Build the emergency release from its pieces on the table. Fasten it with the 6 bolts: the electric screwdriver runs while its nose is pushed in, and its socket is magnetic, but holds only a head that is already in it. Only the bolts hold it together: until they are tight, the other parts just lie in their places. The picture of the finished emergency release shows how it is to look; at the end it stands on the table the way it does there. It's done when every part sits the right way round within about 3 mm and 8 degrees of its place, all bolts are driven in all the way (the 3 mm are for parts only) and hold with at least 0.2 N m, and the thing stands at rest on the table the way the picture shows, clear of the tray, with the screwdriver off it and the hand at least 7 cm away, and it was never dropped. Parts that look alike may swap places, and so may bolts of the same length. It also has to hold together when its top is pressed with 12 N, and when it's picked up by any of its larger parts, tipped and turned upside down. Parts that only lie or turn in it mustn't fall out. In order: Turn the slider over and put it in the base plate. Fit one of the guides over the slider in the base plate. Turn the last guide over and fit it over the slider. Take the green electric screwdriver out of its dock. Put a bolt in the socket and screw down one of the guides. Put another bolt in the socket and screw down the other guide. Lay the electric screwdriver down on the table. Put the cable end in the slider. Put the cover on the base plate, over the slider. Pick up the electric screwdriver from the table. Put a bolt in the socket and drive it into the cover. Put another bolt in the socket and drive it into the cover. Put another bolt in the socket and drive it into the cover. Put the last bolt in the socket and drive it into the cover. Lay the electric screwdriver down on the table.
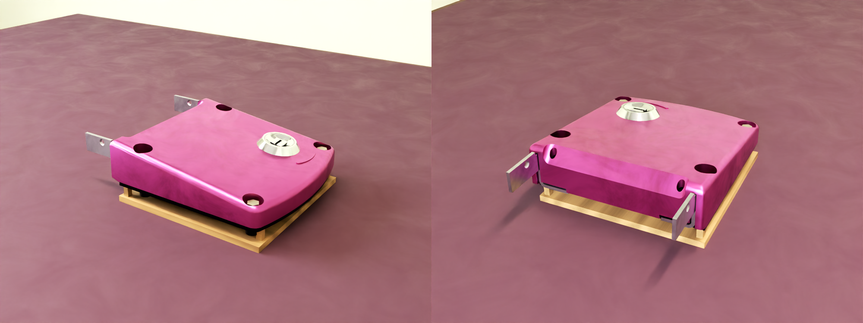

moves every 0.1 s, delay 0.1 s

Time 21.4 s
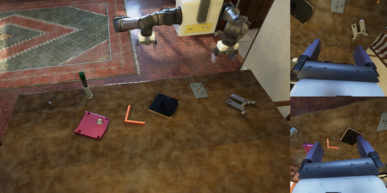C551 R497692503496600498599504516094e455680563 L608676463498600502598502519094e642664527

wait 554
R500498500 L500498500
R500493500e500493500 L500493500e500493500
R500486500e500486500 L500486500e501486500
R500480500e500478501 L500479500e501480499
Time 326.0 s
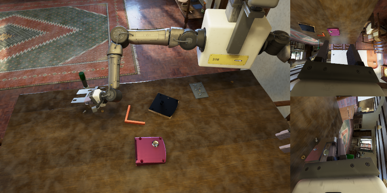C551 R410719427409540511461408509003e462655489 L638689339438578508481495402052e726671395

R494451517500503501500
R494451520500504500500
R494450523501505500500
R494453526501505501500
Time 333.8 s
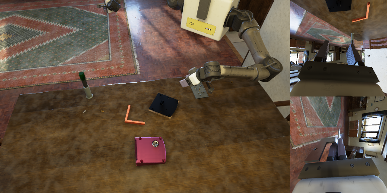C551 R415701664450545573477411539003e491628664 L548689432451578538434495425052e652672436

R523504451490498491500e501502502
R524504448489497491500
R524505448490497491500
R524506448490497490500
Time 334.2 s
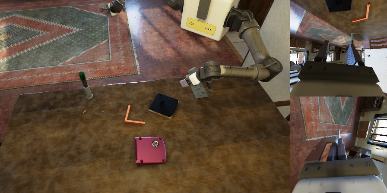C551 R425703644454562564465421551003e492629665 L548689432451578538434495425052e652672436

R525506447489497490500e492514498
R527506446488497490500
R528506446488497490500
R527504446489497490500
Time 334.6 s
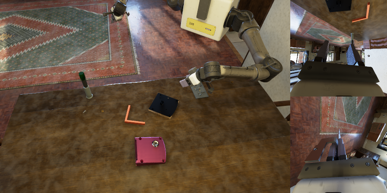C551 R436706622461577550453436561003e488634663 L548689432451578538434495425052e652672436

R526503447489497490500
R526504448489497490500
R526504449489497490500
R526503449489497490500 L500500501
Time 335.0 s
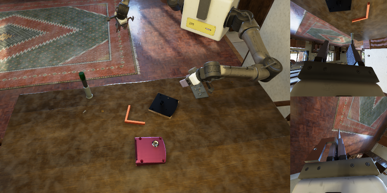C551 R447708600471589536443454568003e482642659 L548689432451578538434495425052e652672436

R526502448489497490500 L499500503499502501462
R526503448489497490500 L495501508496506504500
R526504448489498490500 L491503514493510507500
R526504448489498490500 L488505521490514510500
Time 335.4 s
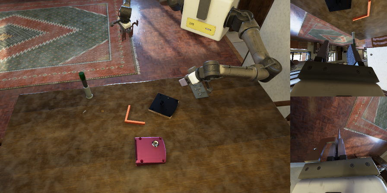C551 R459709575485597517435477572003e472657648 L546690435450578538428487431043e652673436

R527503448489497490500e483527469 L487505525488516512500
R528502448488497490500 L485505527487518513500
R528501448488497490500 L485506527487518513500
R526502449489497490500e488528464 L485507527487518512500
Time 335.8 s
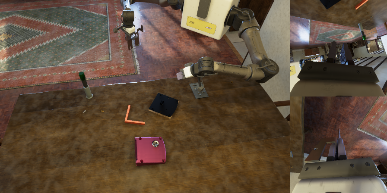C551 R471710553498600500430498572003e465669635 L540691447445575537419463455014e649676437

R524501450489497491500 L486504525487517512500
R523502449489498491500 L485503525487517513500
R525502447489498490500 L485504527487518513500
R527502445488497489500 L485505527487518513500
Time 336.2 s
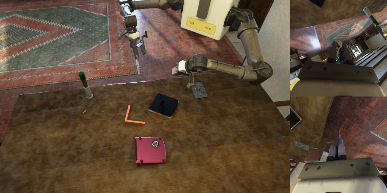C551 R480711535509599487429516569003e462677623 L535692458442572537419445481014e645680437

R528501444488497489500 L485504527487518513500
R527501446488497490500e500522459 L485504527487518513500
R527501448488497490500 L485505527487518512500e484507502
R526500449488498490500 L485506527488517512500
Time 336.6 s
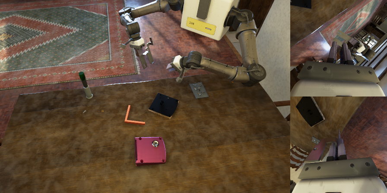C551 R492711512524593471430537561003e462687605 L530694470439569540430430514014e639684438

R527500449489498490500 L485506524490515511500
R529501449489497490500 L486512521493510507500
R528500451489497491500 L486513517496506504500
R524500457490498492500 L486514513
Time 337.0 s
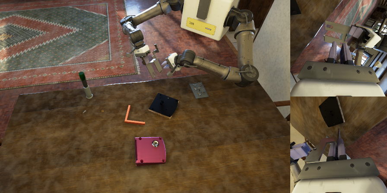C551 R503711491538583458434556551003e465696588 L524697481438566543444425535014e632688440

R518500466492499493500 L488513509
R510500479495499495500 L493508505
R504500491 L497503501
R500499497499500499500
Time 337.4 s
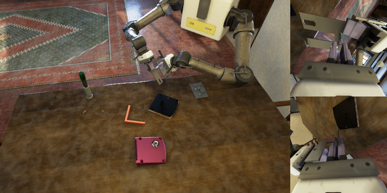C551 R510711478545575451438565544003e470701577 L520702484438566543445425536014e627691442

hold
L500500500
R500499500500500499500
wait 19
L499500501
L498502502
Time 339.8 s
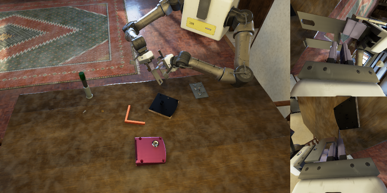C551 R510711478545574451438566543003e470701577 L520702484438566543445425536014e627691442

L495505503499499501500
L490510505
L487512507500499501500
L489511507
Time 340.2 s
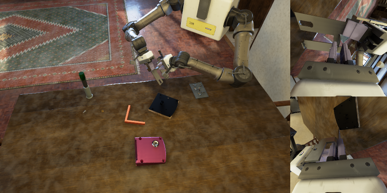C551 R510711478545574451438566543003e470701577 L518704486437565542445424536014e625692443

L493507505
L496503502
L498501500
hold
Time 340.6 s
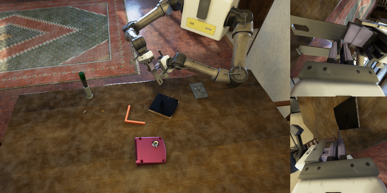C551 R510711478545574451438566543003e470701577 L515707488437565542445424535014e622694445

L500500500500500500486
hold
hold
hold
hold
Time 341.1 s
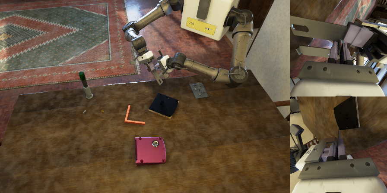C551 R510711478545574451438566543003e470701577 L515707488437565542445424535007e622694445

R500500500
hold
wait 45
R500500500499500500514
R500500500499500500511
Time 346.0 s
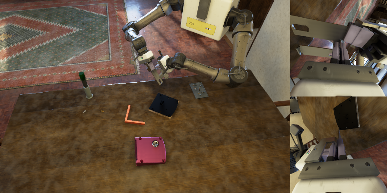C551 R510711478545575450438566543003e470701577 L515707488437565542445424535003e622694445

hold
R500500500500500499500
hold
hold
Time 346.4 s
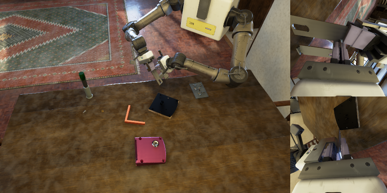C551 R510711478545574450439566543014e470702578 L514707488437565542445424535003e622694445

hold
R499499500
R499497501
R495491505
R491485509
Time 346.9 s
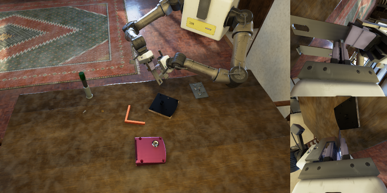C551 R509710478545574450439566543014e470701578 L515707488437565542445424535003e622694445

R488480513
R488477514 L501498499
R488477513 L504496497
R489479512 L507493495
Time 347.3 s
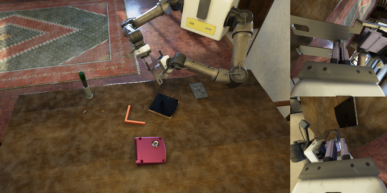C551 R505702484545574450439566543014e467697582 L515707488437565542445424535003e622694445

R491486509 L509494491499499498500
R495493505 L510498487497499495500
L506512482493498489500
L502527478490497483500e488485497
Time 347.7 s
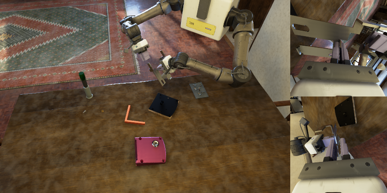C551 R502697487545574450439566543014e465694585 L518708483441572538439430538003e625691443

L498539476488496479500
L497545474486496477500
L497546474485495477500
L498543474486495477500
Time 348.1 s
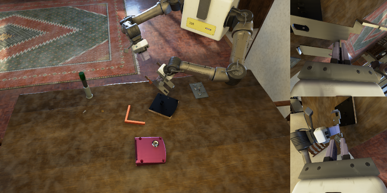C551 R502697487545574450439566543014e465694584 L516724474463590522421457544003e617687443

L498542476486496478500
L498541477487496479500
L499538481489497482500
L500534485492497487500
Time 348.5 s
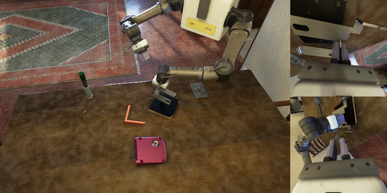C551 R502697487545574450439566543014e465694584 L514743465491600502410491544003e604686449

L500529491495499493500e484506512
L500522497
L500513500499500499500
L500506500
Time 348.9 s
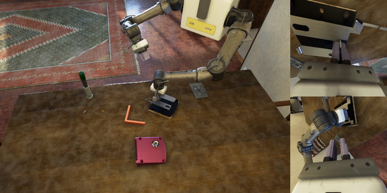C551 R502697487545574450439566543014e465694584 L514755462500600496410502543003e597689454

hold
hold
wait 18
L500500499
L500503499
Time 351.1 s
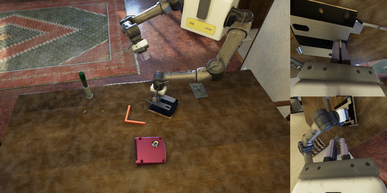C551 R502697487545574450439566543014e465694584 L514756462501600496409502542003e596690455

L500506498
L500509498499499500500
L500510498
L501510499499500499500
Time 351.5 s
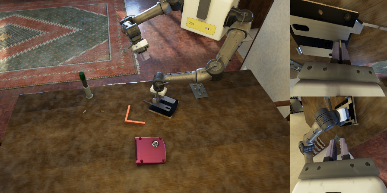C551 R502697487545574450439566543014e465694584 L514758461501600496409502542003e596691456

L501507499499500499500
L500504499
hold
hold
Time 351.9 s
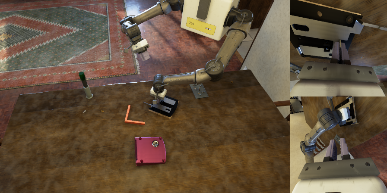C551 R502697487545574450439566543014e465694584 L514762461501600495409503542003e595693457

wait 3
L500499500
L500501500
L500502501
L499502501
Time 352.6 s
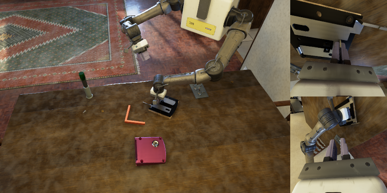C551 R502697487545574450439566543014e465694584 L514763461501600495409503542003e595694457

L499501501
hold
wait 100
L500501499500501500514
L500501499500501500513
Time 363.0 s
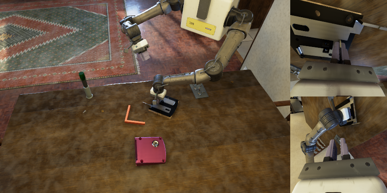C551 R502697487545574450439566543014e465694584 L514763461501600495409503542003e595694458

L500501500500500500500
hold
hold
L500500500
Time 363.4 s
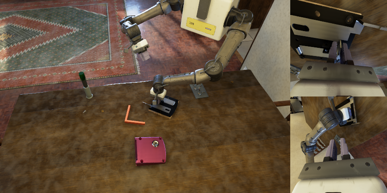C551 R502697487545574450439566543014e465694584 L514764461501600495409503542016e595694458

L500499500
L500498500
L500492500
L501482500
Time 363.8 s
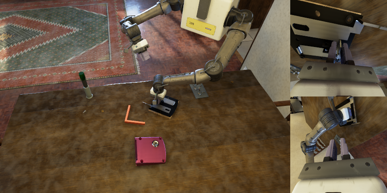C551 R502697487545574450439566543014e465694584 L514763461501600495409503542016e595694457

L501475500
L500473499
L499478500
L499487500
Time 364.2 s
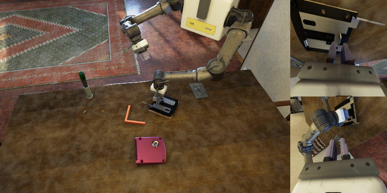C551 R502697487545574450439566543014e465694584 L514752461501600495409503542016e597688454

L501495501
hold
hold
hold
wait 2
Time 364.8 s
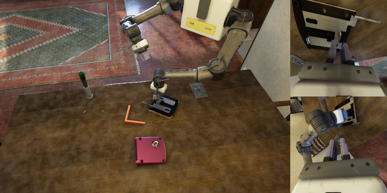C551 R502697487545574450439566543014e465694584 L514751461501600495409503542016e597688454

B499499505
B498498513
B496496523
B494494533
B491492542
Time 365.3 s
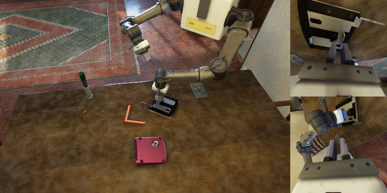C551 R504697484547574452437566541014e465694581 L518751459502600495408503539016e601688455

B489491550
B488490558
B486489565
B483489571
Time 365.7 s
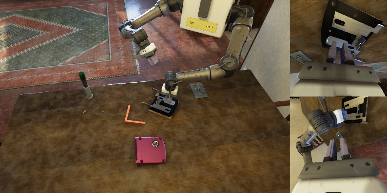C551 R517697477553574459432566532014e464694567 L534751454502600495403503526016e616688461

B481489575
B480489580
B478490583
B477491585
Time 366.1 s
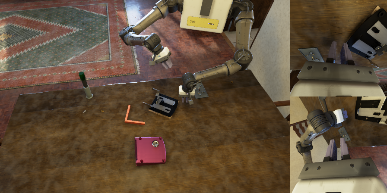C551 R543697469561574473426566514014e471694540 L565751451503600496400503501016e647688480

B476492584
B476494584
B476496582
B477497578
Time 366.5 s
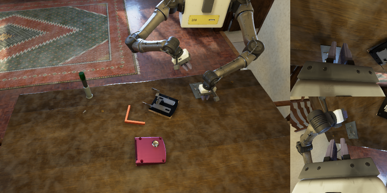C551 R569697468566574487425566498014e481694525 L594751455504600497402503480016e665688498

B479498574
B481500569
L500500499 B482501564
B484501557
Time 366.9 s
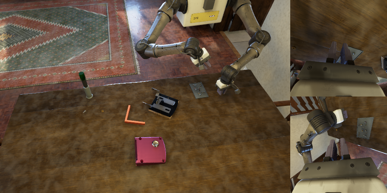C551 R596697473567574502427566482014e498694509 L624751466504600498409503459016e684688524

B487502549
B490502540
B492502531
B495501521
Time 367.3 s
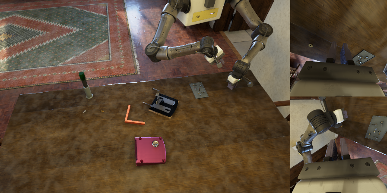C551 R617697481566574512431566470014e515694500 L645751478505600498417503445016e695688546

B497501512
hold
hold
hold
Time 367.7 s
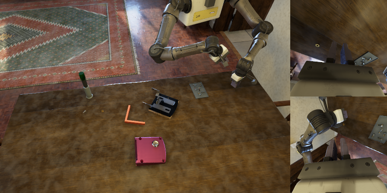C551 R620697483566574514432566468014e518694499 L649751481505600499418503442016e697688549

hold
hold
hold
hold
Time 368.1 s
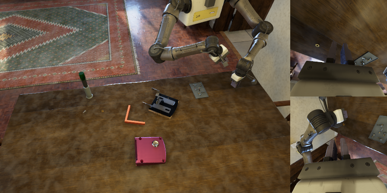C551 R620697483566574514432566468014e517694500 L649751481505600499418503442016e696688548

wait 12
R501501501 L502500500
R503503502500500501514 L504499501500499500500
R508512505499500504500 L515497503500497500500
R515522509498499507500 L528494505500494500500
R522531514498499510500 L542492507500492500500
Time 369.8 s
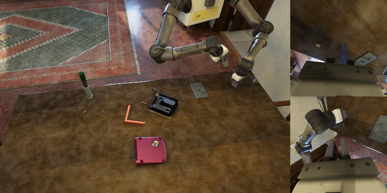C551 R621699483564576514431564468018e519694499 L651750481505600499419503441016e698688549

R527537517497499512500 L549490507500491500500
R529540519497499513500 L551491507500490500500
R531541520497499514500 L549491507500490500500
R531541520496500514500 L549491508500490500500e526491518
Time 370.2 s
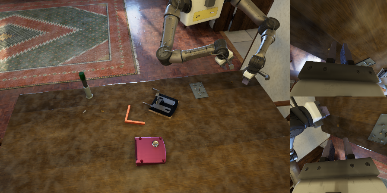C551 R632714490551585512422551465028e531699498 L670746483505600499428503431016e711685556

R531541520496499514500 L551491509500490500500
R529541519497499513500 L548491509500490500500
R528541519497499513500 L542491508500492500500
R528540519497499513500 L528493505500494500500
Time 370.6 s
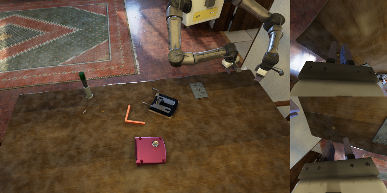C551 R646734499530595508413531462028e553704499 L694742487505600500440503420016e723682566

R530538520496499514500 L515496502
R529537519496499513500 L505499500
R526537518497500512500
R520534514498500510500
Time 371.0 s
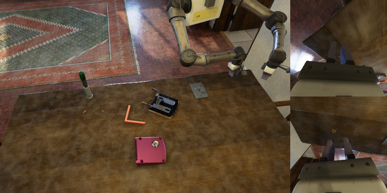C551 R657749506514599504410514460028e568706502 L700741487505600500443503418016e724681567

R514530510498499507500
R507521504 L500500500
R502512501
hold
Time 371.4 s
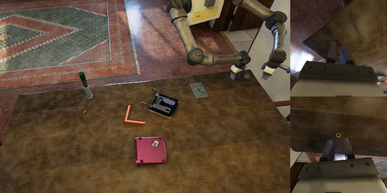C551 R663762510503600501409503459028e580709508 L700741487505600500443503418016e724681567

R500501500
hold
hold
hold
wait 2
